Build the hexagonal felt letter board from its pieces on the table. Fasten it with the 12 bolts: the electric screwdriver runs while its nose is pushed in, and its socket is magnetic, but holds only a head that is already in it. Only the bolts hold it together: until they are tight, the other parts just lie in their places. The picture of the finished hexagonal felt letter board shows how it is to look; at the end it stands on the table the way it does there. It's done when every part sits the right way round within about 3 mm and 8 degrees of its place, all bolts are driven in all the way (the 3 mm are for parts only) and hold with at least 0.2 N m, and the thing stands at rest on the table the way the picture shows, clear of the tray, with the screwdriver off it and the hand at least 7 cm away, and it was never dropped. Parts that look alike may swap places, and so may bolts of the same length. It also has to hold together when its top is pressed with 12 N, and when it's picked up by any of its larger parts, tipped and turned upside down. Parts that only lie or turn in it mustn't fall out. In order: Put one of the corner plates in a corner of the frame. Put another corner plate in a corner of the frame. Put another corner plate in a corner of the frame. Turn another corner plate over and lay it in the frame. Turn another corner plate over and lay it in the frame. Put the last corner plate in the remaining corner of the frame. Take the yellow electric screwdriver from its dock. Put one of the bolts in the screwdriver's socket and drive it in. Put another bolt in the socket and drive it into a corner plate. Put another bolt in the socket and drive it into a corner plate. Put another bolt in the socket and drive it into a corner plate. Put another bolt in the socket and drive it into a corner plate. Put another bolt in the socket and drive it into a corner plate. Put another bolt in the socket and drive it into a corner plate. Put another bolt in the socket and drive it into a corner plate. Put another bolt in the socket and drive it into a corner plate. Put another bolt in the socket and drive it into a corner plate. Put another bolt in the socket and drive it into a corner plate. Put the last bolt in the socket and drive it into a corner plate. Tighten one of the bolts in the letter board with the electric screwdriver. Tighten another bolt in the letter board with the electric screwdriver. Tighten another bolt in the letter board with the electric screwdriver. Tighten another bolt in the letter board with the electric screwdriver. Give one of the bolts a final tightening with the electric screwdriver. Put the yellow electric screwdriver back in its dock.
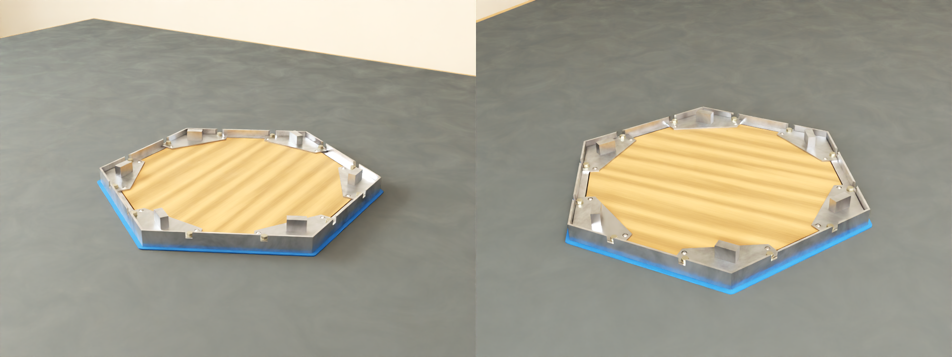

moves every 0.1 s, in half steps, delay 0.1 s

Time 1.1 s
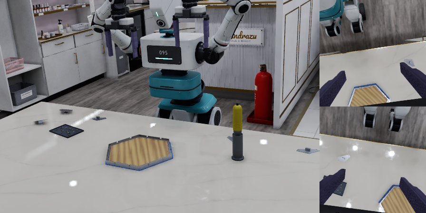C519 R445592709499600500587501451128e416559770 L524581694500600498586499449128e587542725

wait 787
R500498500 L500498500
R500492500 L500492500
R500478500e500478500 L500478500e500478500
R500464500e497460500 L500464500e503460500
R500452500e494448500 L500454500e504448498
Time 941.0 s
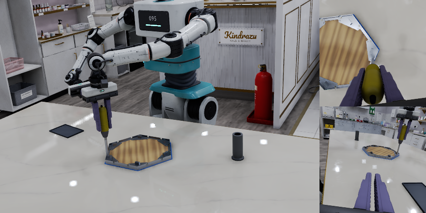C519 R403653731557523421419500442008e400584826 L435641612498600500420499440033e502568635

L499500501500390500500
L500498500500390500500
L499500501500392500490e499498501
L497498500500392500490
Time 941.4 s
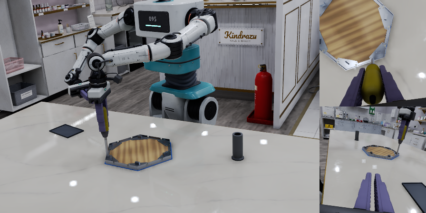C519 R403653730557523421419500442008e400584826 L434640615498600500490499401033e502570635

L497498500500392500490
L500502500500392500500
L499500501500392500500
L500498500503390500500e494498503
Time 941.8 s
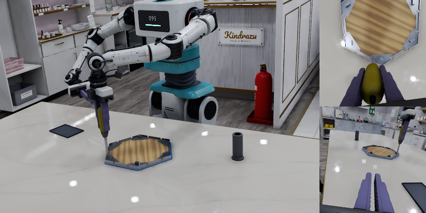C519 R403653730557523421419500442008e400584826 L430640616499600498566500425033e502570636

L497500503499392499500
L497500500499392499500
L497500500500392500500
L500500500500392503500
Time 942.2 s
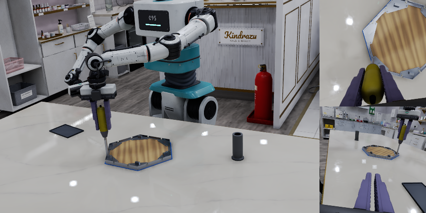C519 R403653730557523421419500442008e400584826 L427640614502600498600498497033e500570637

L499500499497392503500e507502495
L499498499497392503500
L497500497500390500500
L499500499500392500500
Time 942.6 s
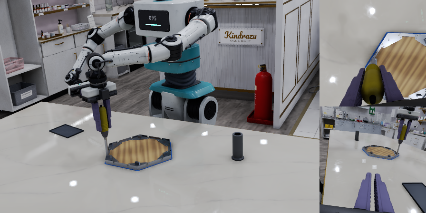C519 R403653730557523421419500442008e400584826 L427640611502600500570499571033e502571636

L500500500496398502500
L500500500499416501500e504502498
L501500499500440503500
L500500500499470501500
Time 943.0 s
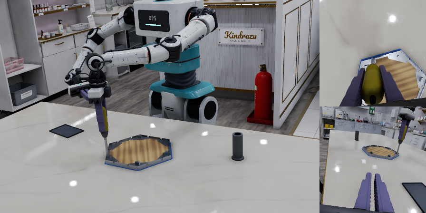C519 R403653730557523421419500442008e400584826 L428640608502600500509499600033e501572637

hold
hold
hold
L501502499
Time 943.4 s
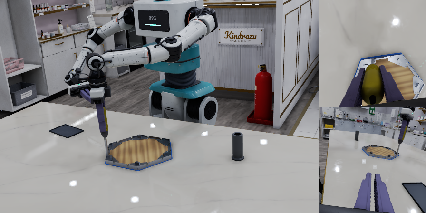C519 R403653730557523421419500442008e400584826 L428640608502600500500500600033e501572637

L500498500
L500496500
L500494500
L500492500
